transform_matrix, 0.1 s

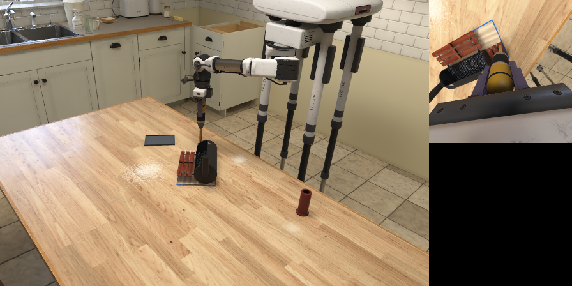R 618 -106 212, 0 0 -100, -82 -58 0, 36. Base. Camera 1571 998 891, -60 -63 -50, -74 67 4
matrix: 0.578 -0.816 0.000 0.618 -0.816 -0.578 -0.003 -0.106 0.002 0.002 -1.000 0.212; gripper: 0.036
base: 0.000 0.000 0.000

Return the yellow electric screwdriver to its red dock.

matrix: 0.578 -0.816 0.000 0.618 -0.816 -0.578 -0.002 -0.106 0.002 0.001 -1.000 0.223; gripper: 0.000
